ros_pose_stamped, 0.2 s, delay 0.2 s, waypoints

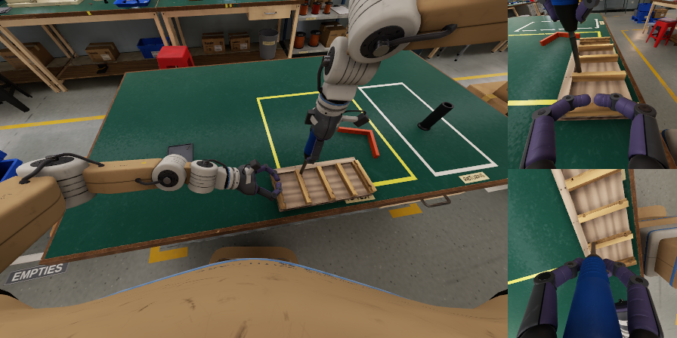R 396 -157 142, 1 0 -100, -98 17 -1, 24, tips 0 -20 146, 0 21 147. L 350 -82 50, 16 -89 -42, -98 -18 0, 4, tips 0 10 130, 0 -10 131. Base. Head 0 57. Camera 98 0 515, 54 0 -84, 0 -100 0
right_pose: {position: {x: 0.3957, y: -0.1571, z: 0.1424}, orientation: {x: -0.643, y: 0.766, z: -0.003, w: 0.002}}
right_gripper: {position: 0.0243}
right_thumb: {thumb_x: 0.0000, thumb_y: -0.0195, thumb_z: 0.1459}
right_index: {index_x: 0.0000, index_y: 0.0214, index_z: 0.1465}
left_pose: {position: {x: 0.3500, y: -0.0820, z: 0.0504}, orientation: {x: 0.648, y: -0.539, z: 0.413, w: 0.346}}
left_gripper: {position: 0.0036}
left_thumb: {thumb_x: 0.0000, thumb_y: 0.0104, thumb_z: 0.1297}
left_index: {index_x: 0.0000, index_y: -0.0098, index_z: 0.1305}
base: {forward: 0.0000, left: 0.0000, turn_left: 0.000}
head: {pan: 0.001, tilt: 0.996}

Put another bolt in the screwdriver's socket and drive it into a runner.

right_pose: {position: {x: 0.3958, y: -0.1568, z: 0.1383}, orientation: {x: -0.642, y: 0.767, z: -0.002, w: 0.002}}
right_gripper: {position: 0.0092}
right_thumb: {thumb_x: 0.0000, thumb_y: 0.0073, thumb_z: 0.1330}
right_index: {index_x: 0.0000, index_y: -0.0186, index_z: 0.1236}
left_pose: {position: {x: 0.3504, y: -0.0827, z: 0.0498}, orientation: {x: 0.648, y: -0.539, z: 0.413, w: 0.346}}
left_gripper: {position: 0.0032}
left_thumb: {thumb_x: 0.0000, thumb_y: 0.0104, thumb_z: 0.1296}
left_index: {index_x: 0.0000, index_y: -0.0089, index_z: 0.1305}
base: {forward: 0.0000, left: 0.0001, turn_left: -0.001}
